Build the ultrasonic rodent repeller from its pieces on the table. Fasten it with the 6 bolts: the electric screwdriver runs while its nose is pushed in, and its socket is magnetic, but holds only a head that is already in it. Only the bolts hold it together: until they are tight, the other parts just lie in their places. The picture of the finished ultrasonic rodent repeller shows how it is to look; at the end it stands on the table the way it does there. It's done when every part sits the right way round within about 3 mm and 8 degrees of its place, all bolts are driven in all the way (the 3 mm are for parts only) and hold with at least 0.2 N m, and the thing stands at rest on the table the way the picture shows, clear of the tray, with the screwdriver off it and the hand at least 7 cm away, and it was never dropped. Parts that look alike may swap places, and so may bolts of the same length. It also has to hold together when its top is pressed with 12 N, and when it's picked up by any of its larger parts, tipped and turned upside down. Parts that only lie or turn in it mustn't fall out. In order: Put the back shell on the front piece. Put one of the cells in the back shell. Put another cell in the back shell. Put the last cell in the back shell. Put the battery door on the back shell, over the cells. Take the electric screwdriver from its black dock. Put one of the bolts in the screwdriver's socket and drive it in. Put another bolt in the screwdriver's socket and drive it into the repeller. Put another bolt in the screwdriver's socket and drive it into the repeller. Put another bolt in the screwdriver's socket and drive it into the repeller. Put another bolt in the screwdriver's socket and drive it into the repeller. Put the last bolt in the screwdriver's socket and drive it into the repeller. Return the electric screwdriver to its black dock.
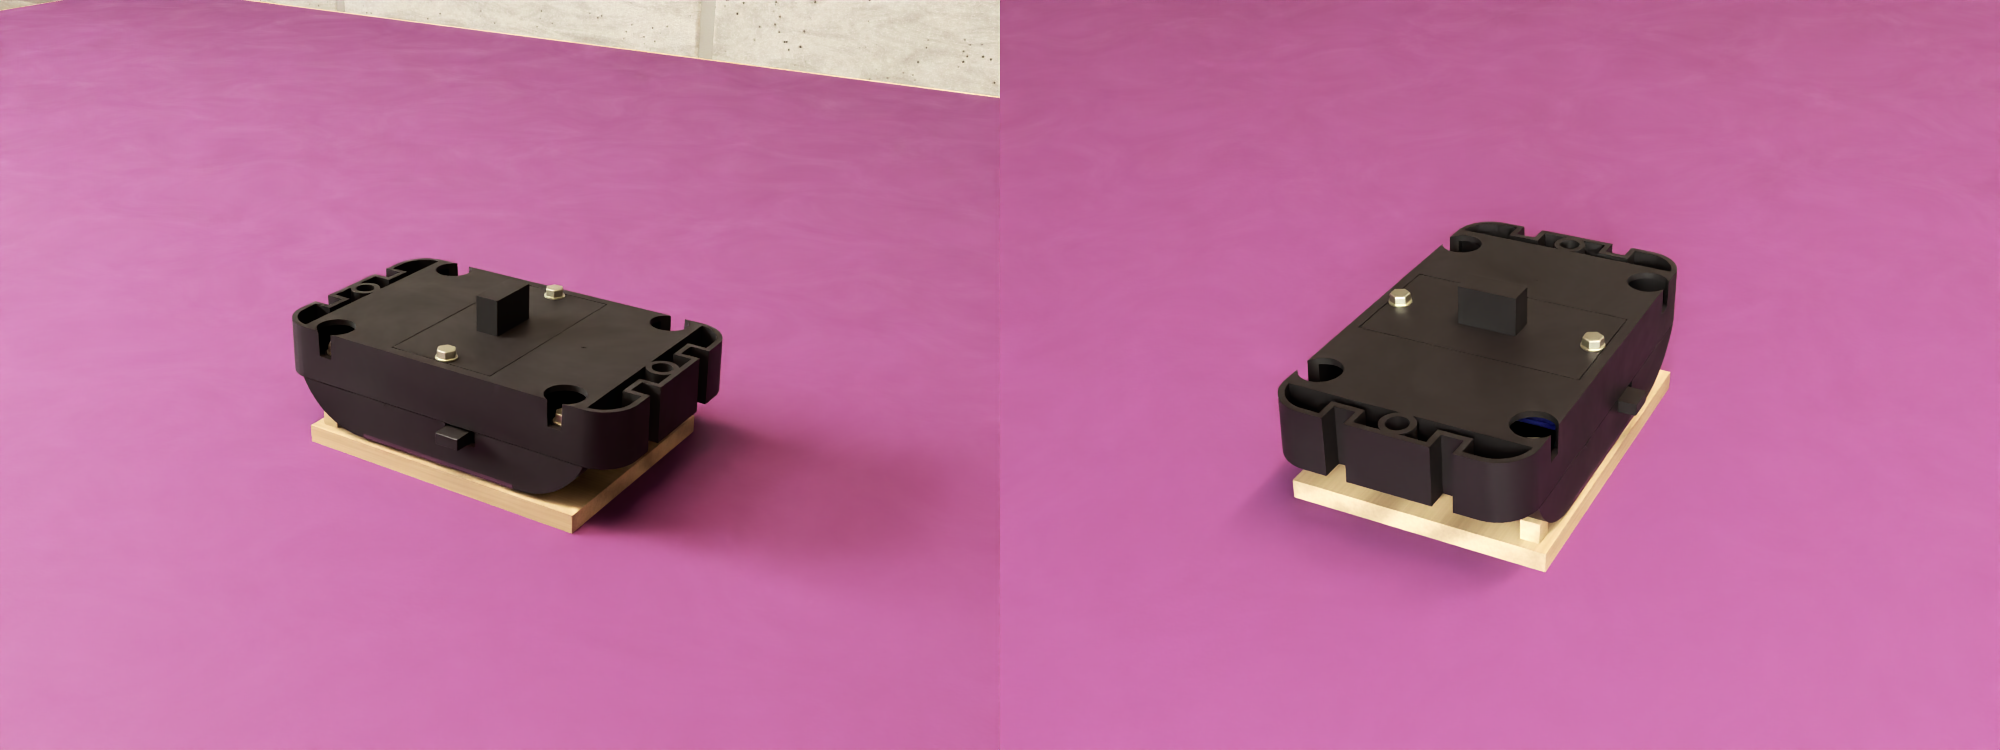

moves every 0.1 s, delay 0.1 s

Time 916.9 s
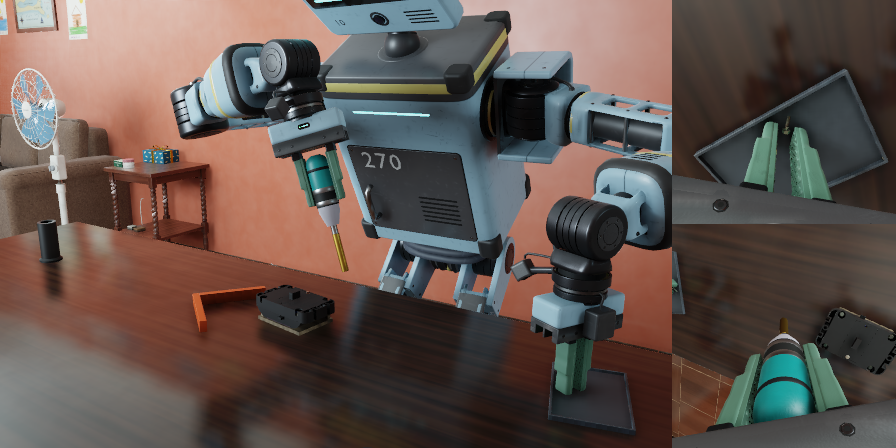C514 R498549476525594478405528512035e437518545 L578601429500600500590500543013e641527469

L501500500500500500493
hold
hold
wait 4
L503501498
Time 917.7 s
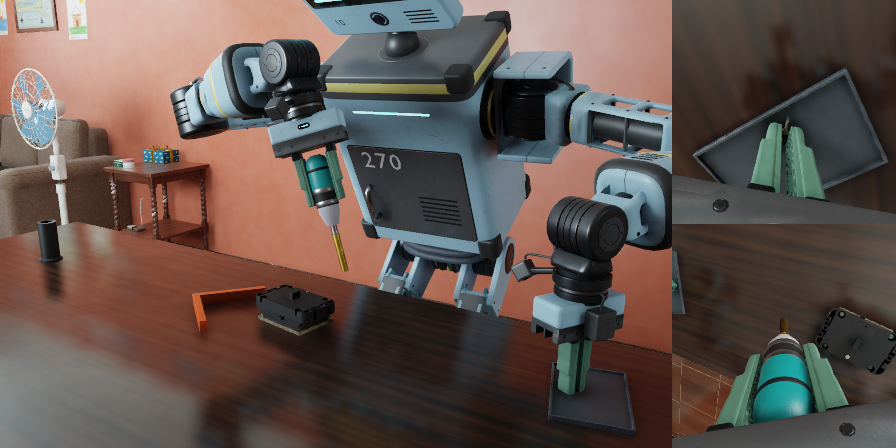C514 R498549476525594478405528512035e437518545 L578601429500600500590500543006e641527469

L506501496
L508501495
L508501495
L506501496
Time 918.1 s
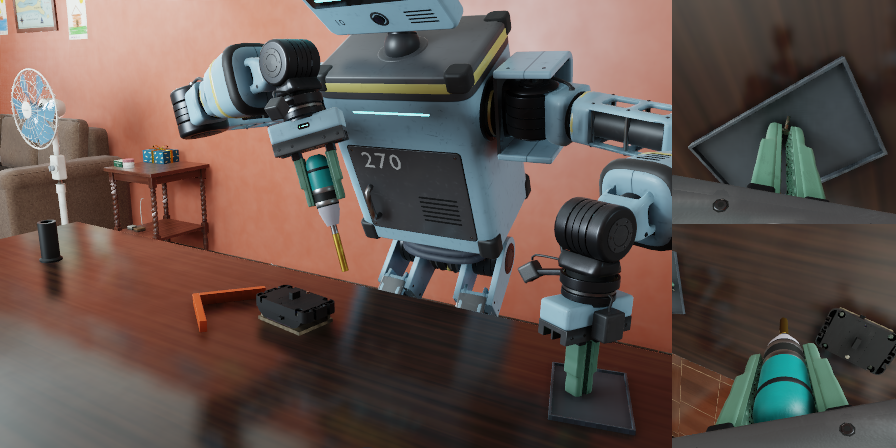C514 R498549476525594478405528512035e437518545 L581601428500600500590500543006e642527470

L503501498500500500507
L502501499
hold
hold
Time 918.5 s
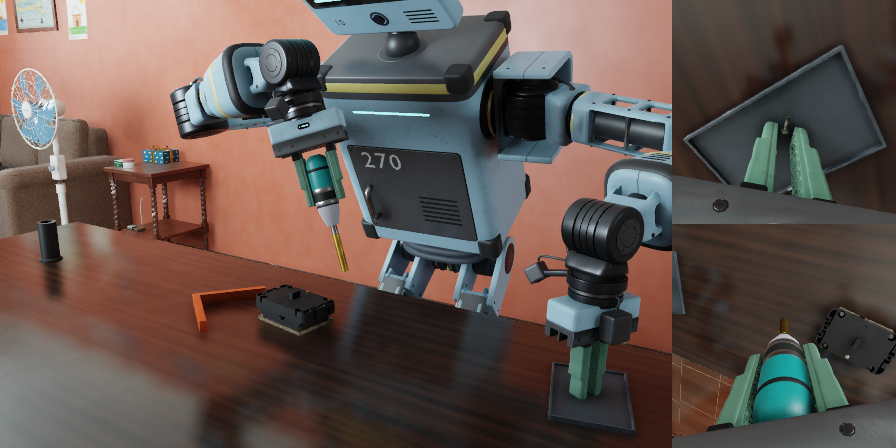C514 R498549476525594478405528512035e437518545 L582601427500600500590500543013e643527470

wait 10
L500500500
L500495500
L499489499500500500503
L499489500500494500500
L499494501500486500500
